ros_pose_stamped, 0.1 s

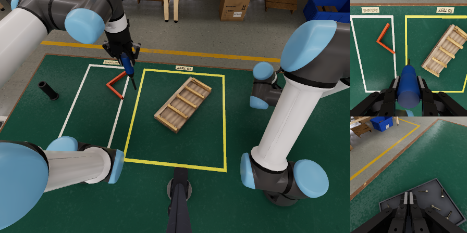R 588 -451 29, 39 -54 -75, -81 -59 0, 2. L 409 248 310, 0 0 -100, 0 -100 0, 35. Camera -96 7 845, 47 5 -88, 11 -99 0
right_pose: {position: {x: 0.5877, y: -0.4509, z: 0.0294}, orientation: {x: 0.834, y: -0.424, z: 0.315, w: 0.162}}
right_gripper: {position: 0.0016}
left_pose: {position: {x: 0.4094, y: 0.2476, z: 0.3104}, orientation: {x: -1.000, y: -0.001, z: -0.002, w: 0.001}}
left_gripper: {position: 0.0348}

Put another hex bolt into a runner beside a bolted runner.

right_pose: {position: {x: 0.5877, y: -0.4499, z: 0.0384}, orientation: {x: 0.834, y: -0.424, z: 0.314, w: 0.163}}
right_gripper: {position: 0.0000}
left_pose: {position: {x: 0.4094, y: 0.2475, z: 0.3114}, orientation: {x: -1.000, y: -0.001, z: 0.000, w: 0.002}}
left_gripper: {position: 0.0199}
